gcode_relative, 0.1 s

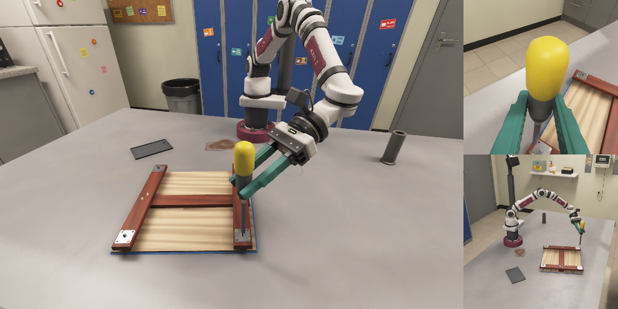R 582 86 190, 61 -62 -49, -71 -70 0, 29. Camera 867 158 434, -81 -26 -52, -29 96 -2

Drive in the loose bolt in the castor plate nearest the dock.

G91 G1 X0.5 Y0.3 Z-1.5 A0.0 B0.0 C0.0 S0.0
